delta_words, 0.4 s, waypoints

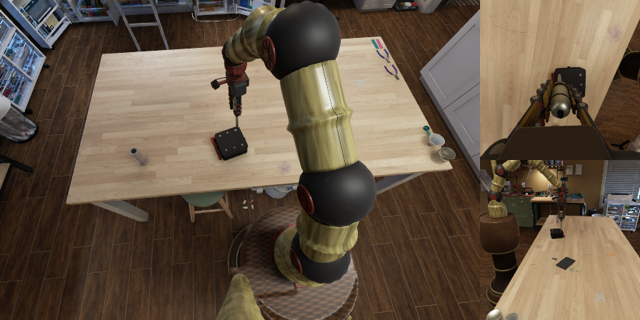R -12 756 593, 1 100 -1, 37 -1 -93, 32. Base. Camera 1000, 0 91 42, 100 0 0

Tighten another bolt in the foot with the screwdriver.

R left 1 down 5 away 2 tipaway 2 close 32
